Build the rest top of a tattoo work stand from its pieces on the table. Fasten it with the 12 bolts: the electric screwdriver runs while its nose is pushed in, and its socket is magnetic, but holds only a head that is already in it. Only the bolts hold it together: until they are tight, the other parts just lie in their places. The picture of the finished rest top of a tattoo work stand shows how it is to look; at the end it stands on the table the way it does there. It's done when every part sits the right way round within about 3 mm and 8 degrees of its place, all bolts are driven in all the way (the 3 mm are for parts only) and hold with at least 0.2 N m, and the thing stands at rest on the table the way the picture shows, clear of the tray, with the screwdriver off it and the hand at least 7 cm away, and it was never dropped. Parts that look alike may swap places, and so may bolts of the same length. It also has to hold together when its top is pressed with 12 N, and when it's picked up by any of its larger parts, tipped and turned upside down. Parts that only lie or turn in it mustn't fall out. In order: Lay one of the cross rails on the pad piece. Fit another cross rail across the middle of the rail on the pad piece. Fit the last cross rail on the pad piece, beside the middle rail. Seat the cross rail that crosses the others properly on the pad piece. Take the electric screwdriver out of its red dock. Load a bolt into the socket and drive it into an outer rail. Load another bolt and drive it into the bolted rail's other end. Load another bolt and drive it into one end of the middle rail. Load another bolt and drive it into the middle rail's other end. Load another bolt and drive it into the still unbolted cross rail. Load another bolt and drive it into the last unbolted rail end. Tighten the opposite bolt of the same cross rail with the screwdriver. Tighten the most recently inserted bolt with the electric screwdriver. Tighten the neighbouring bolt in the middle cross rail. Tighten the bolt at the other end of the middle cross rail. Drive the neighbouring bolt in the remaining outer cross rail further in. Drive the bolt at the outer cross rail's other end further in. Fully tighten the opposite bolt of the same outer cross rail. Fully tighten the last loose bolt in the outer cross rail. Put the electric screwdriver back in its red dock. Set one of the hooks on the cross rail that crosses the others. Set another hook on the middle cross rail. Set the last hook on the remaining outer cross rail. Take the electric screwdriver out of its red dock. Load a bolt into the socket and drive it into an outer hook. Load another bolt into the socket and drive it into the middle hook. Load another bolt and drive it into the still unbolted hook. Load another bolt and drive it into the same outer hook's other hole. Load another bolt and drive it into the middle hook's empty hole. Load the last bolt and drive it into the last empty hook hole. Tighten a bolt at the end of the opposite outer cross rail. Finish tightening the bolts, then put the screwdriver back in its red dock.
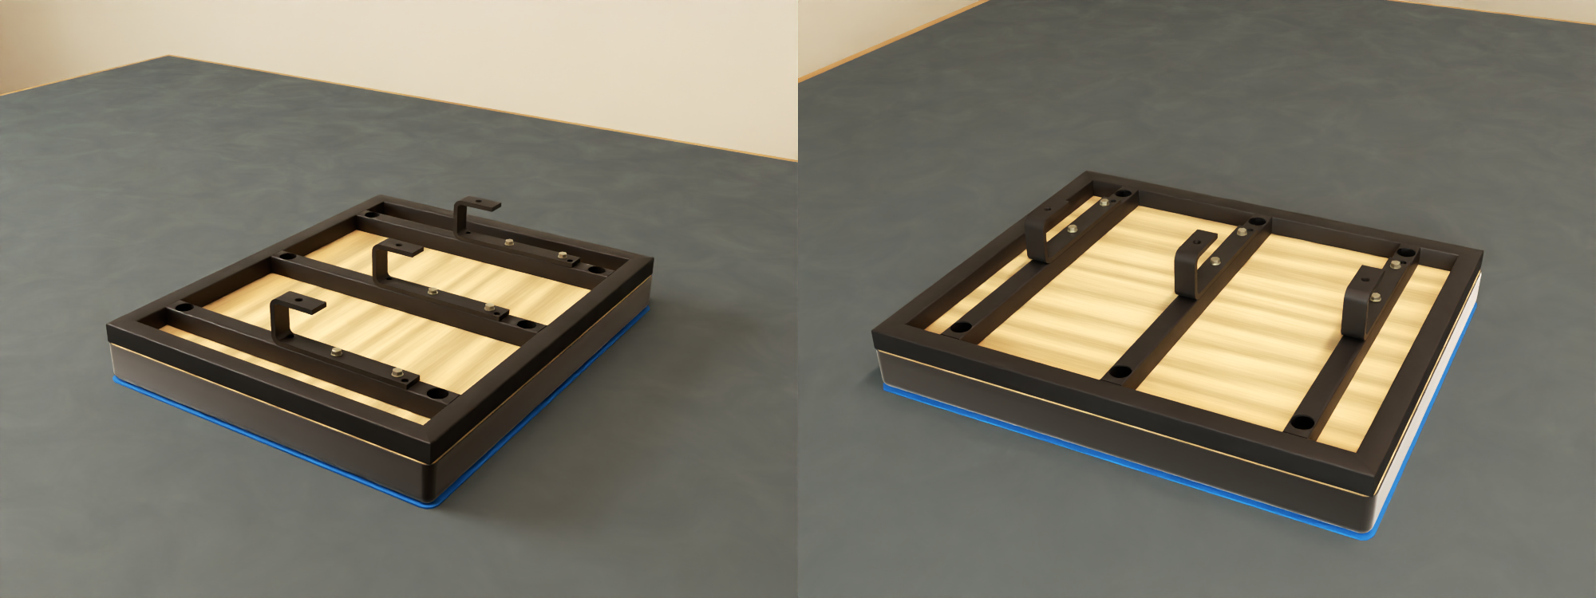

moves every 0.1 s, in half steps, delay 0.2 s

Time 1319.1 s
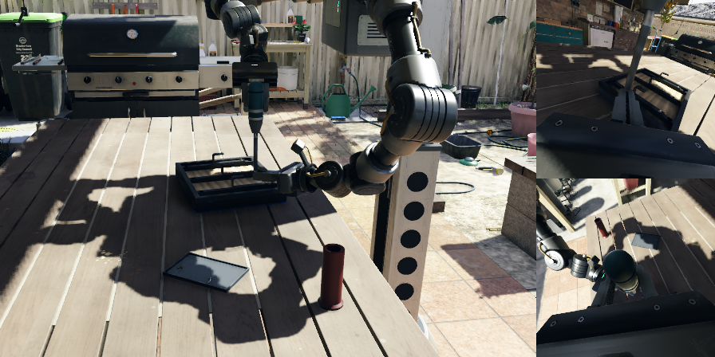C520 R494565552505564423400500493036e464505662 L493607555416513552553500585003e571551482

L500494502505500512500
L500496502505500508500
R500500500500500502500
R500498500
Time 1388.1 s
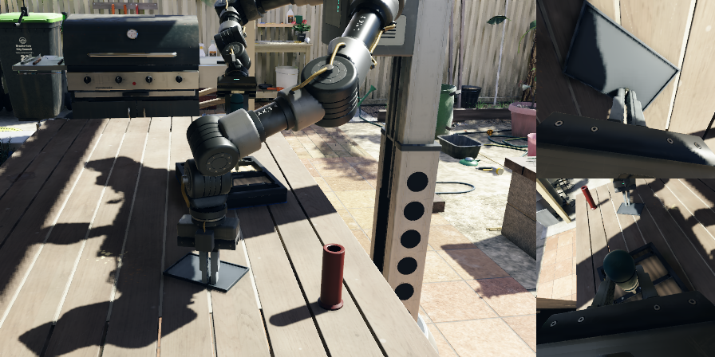C520 R479581602505564423400500493036e468515714 L474633471500600500599500489002e529540483

hold
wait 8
R500500500 L500498500
R500504500 L500492500
R500506500 L502478502500502500500
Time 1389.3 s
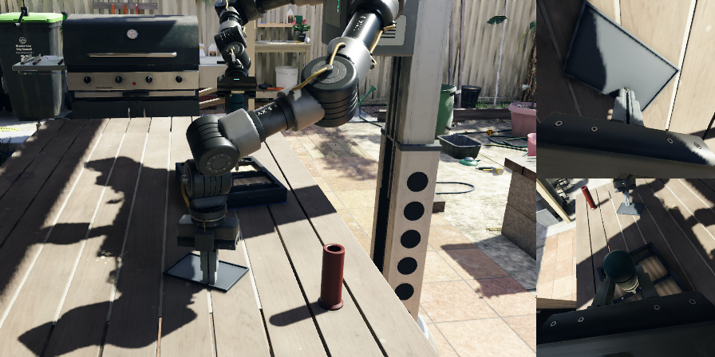C520 R479581602505564423400500493036e468515714 L474633471500600500599500489002e529540483

R502508502 L502464504500504500500
R502508502 L503456508500514504500
R502512502500500500500 L504460518503530508500
R500512502 L505466530505552514500
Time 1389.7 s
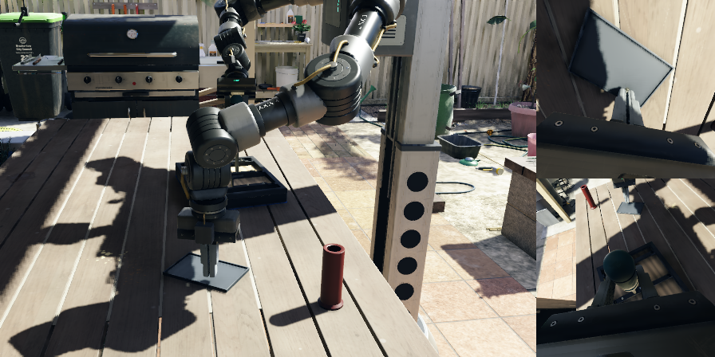C520 R479582602505564423400500493036e469516714 L475627472499600500599501485002e531538480

L506478542506572518500e551478469
L509486549504586524500
R502508500 L511490553501592526500
L512490557499594530500
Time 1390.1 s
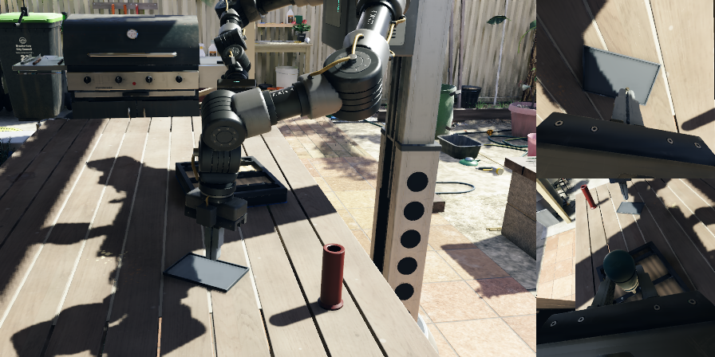C520 R479583602505564423400500493036e469517714 L476622479489599505582512444002e541534474

L510490557495594533500
R500508500 L510490557493594535500
L510490557490594537500
L510490555486590538500
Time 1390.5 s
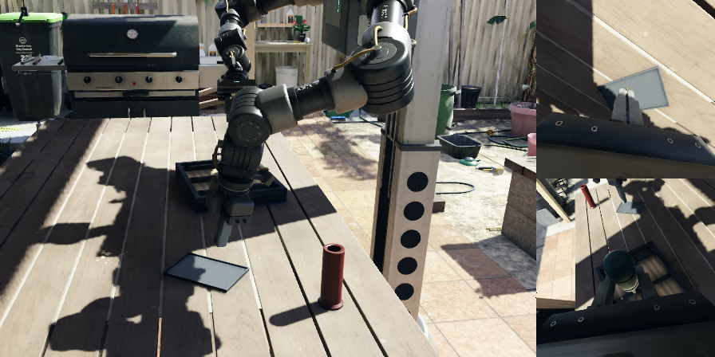C520 R479583602505564423400500493036e469517714 L478620490474596514529522407002e552530470

R502508502 L511490553480588540500
L509488553478586542500
L512490555474586545500
L512490555473584547500
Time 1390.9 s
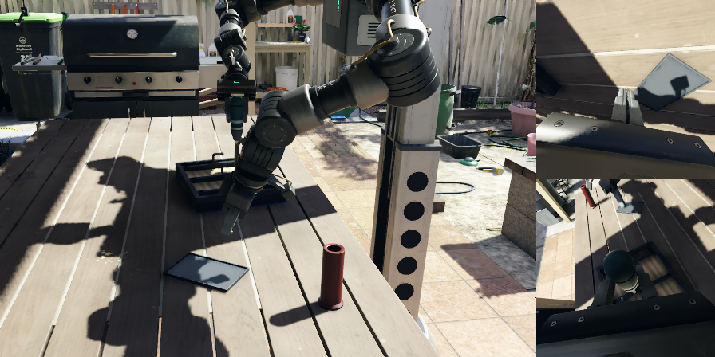C520 R479583602505564423400500493036e469517714 L480618501461589523465509407002e559526467

R500510500 L512490555469582549500
L511490553465578550500
L512490555461576552500
R500504500 L511488553459574554500
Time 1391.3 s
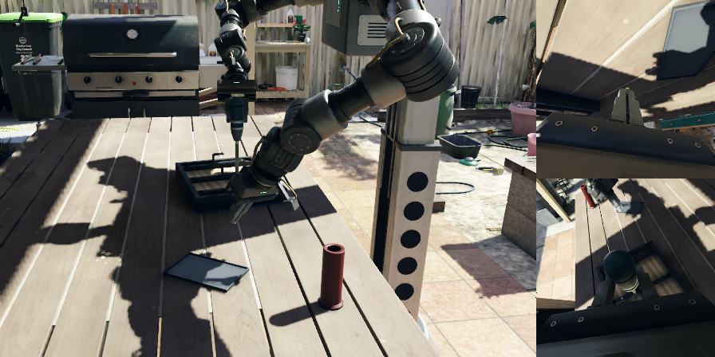C520 R479583602505564423400500493036e469517714 L483616512448580531424473441002e565525466

R500494500 L511488553457572555500
R502490500 L511488553456568557500
L512488555454564559500
R502498500 L514488555450562561500
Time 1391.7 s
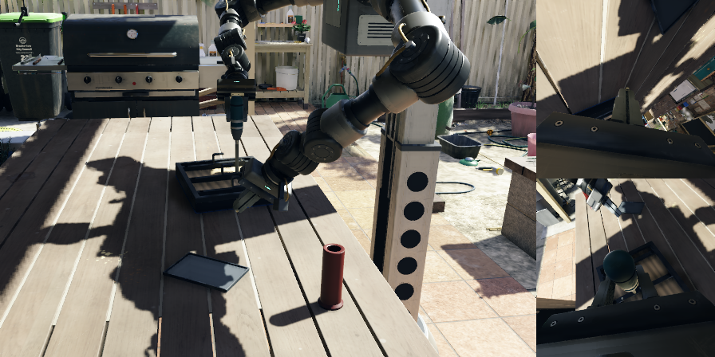C520 R479583602505564424400500493036e469516714 L485613523438568538425435494002e569527467

R502500502 L516488555446558562500
L516488555444554562500
L513488553444550564500
L514490555440548566500
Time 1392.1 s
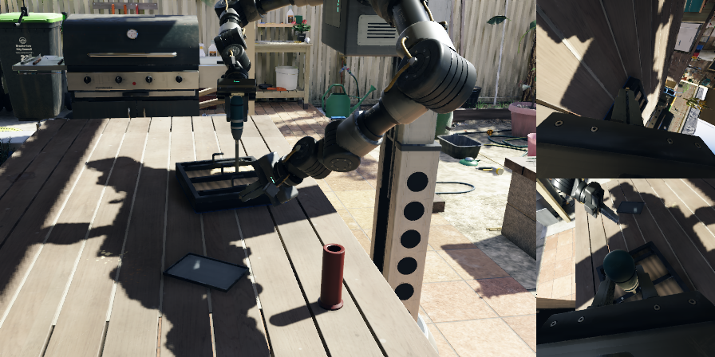C520 R479583602505564424400500493036e469516714 L487611532429557542458418539002e572531469

L513490553438546567500e513538525
L516490555436542567500
L513486553436536567500
L515488551438532567500
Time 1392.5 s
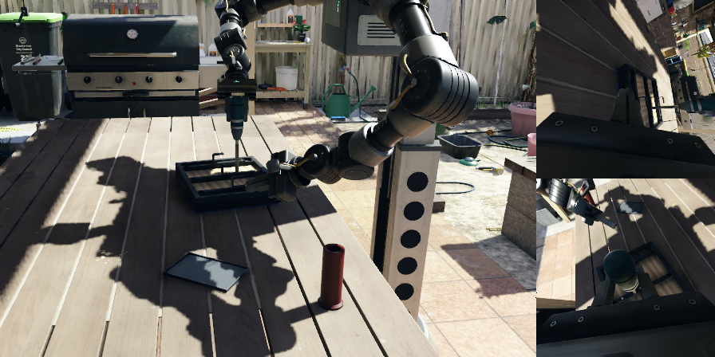C520 R479583602505564424400500493036e469516714 L490609544421539547517440578002e576540475

L513488547442526562500
L512492539451520551500
L509494527465514536500
L506496516480508522500
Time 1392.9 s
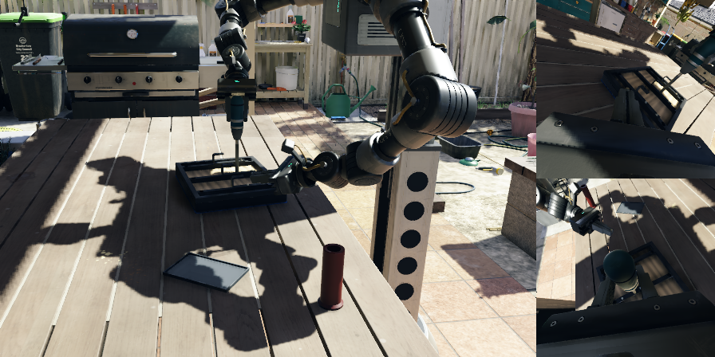C520 R479583602505564423400500493036e469516714 L493607553417525550548487587002e578547481

hold
hold
hold
hold
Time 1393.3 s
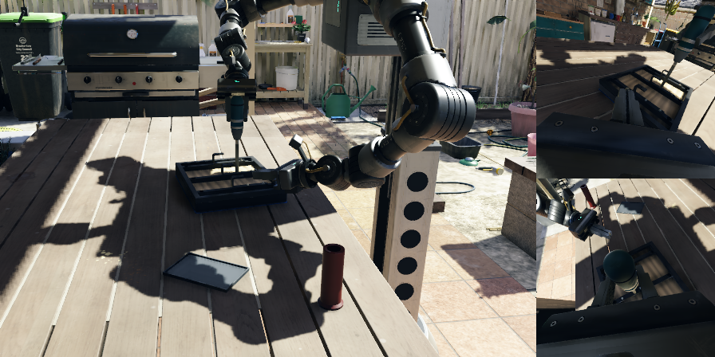C520 R479583602505564423400500493036e469516714 L494606555416521551552500586002e579549482

hold
hold
hold
hold
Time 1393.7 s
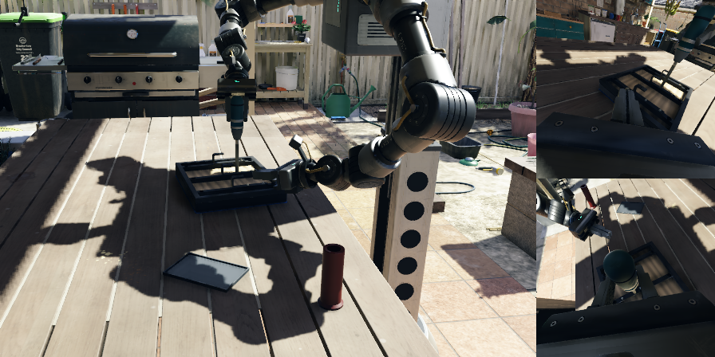C520 R479583602505564423400500493036e469517714 L494606555416521551552500586002e579549482

hold
hold
hold
hold
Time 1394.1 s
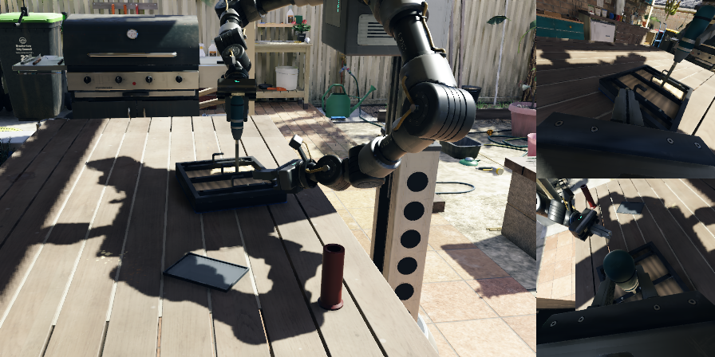C520 R479583602505564423400500493036e469517714 L494606555416521551552500586002e579549482

hold
hold
hold
hold
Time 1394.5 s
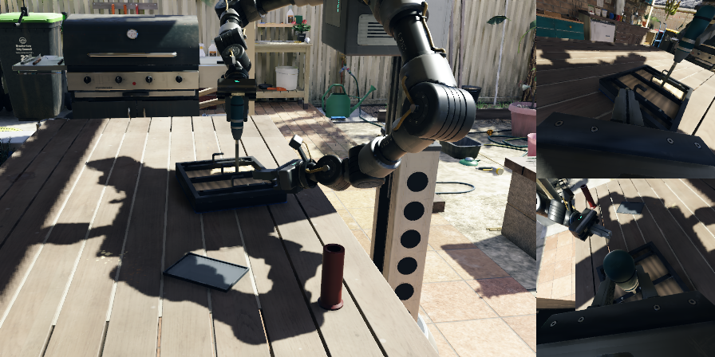C520 R479583602505564423400500493036e469517714 L494606555416521551552500586002e579549482

hold
hold
hold
hold
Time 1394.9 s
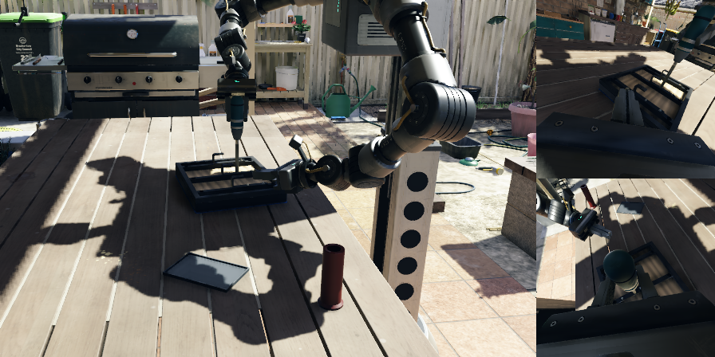C520 R479583602505564423400500493036e469517714 L494606555416521551552500586002e579549482

hold
hold
hold
hold
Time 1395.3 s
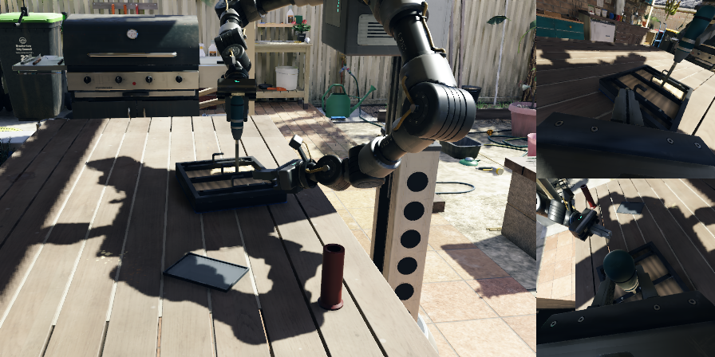C520 R479583602505564423400500493036e469517714 L494606555416521551552500586002e579549482

hold
hold
hold
hold
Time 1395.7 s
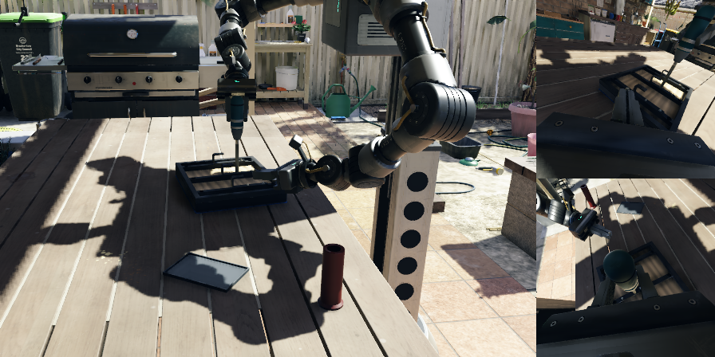C520 R479583602505564423400500493036e469517714 L494606555416521551552500586002e579549482

hold
hold
hold
hold
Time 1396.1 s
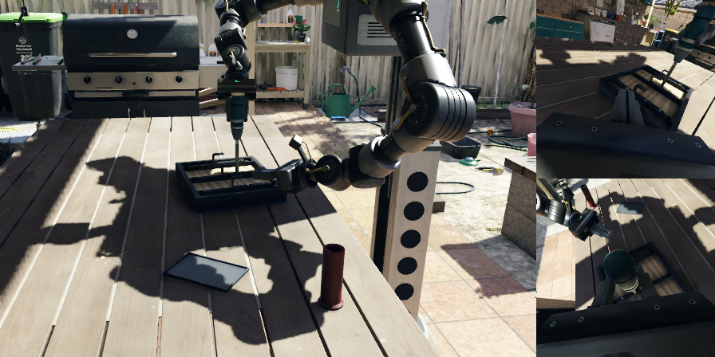C520 R479583602505564423400500493036e469517714 L494606555416521551552500586002e579549482

hold
hold
hold
hold
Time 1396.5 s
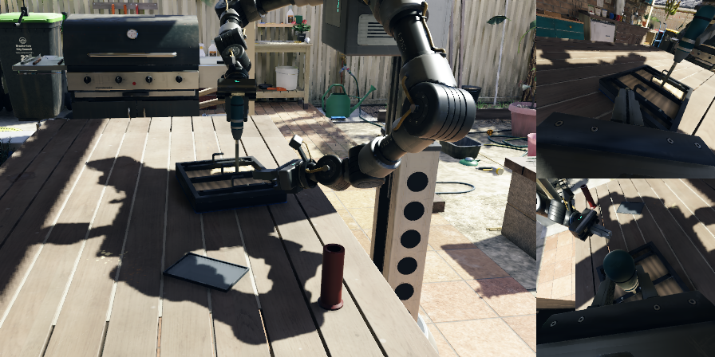C520 R479583602505564423400500493036e469517714 L494606555416521551552500586002e579549482

hold
hold
hold
hold
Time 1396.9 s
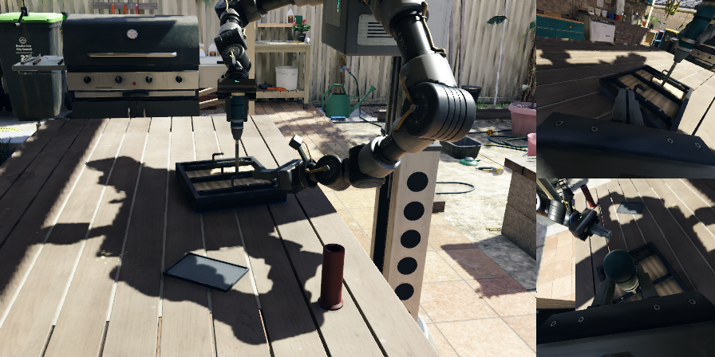C520 R479583602505564423400500493036e469517714 L494606555416521551552500586002e579549482

hold
hold
R500502500
R500506500
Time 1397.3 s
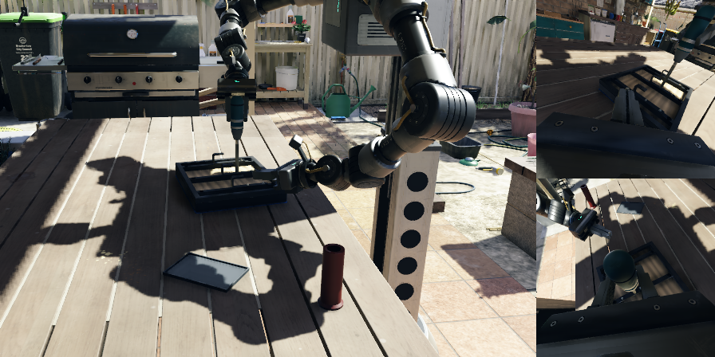C520 R479583602505564423400500493036e469517714 L494606555416521551552500586002e579549482

R500510500500502498500
R500510500
hold
R500506500
